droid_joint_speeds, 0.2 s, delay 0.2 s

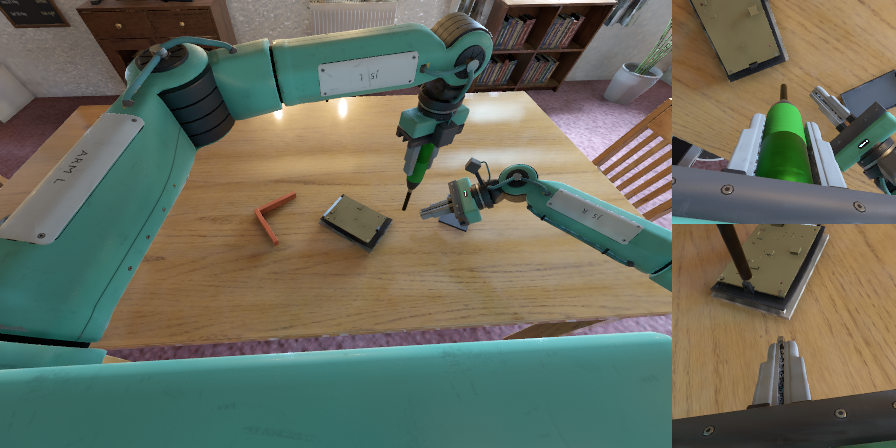R joints 38 66 -54 104 -63 53 -68, 533 -264 59, 12 79 -60, 99 -15 0, 2. L joints 97 -8 -87 75 -84 93 -75, 524 -197 235, 0 0 -100, 36 -93 0, 35. Torso joints 573. Base. Head -3 54. Camera 128 -8 594, 58 -3 -81, -5 -100 0

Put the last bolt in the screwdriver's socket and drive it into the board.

[-0.28, -0.16, 0.21, -0.07, 0.45, -0.04, -0.42, 1.00, 0.00, -0.05, 0.00, -0.10, 0.01, 0.02, -0.01, 1.00, 0.000, 0.000, 0.000, 0.00, 0.00, 0.00]
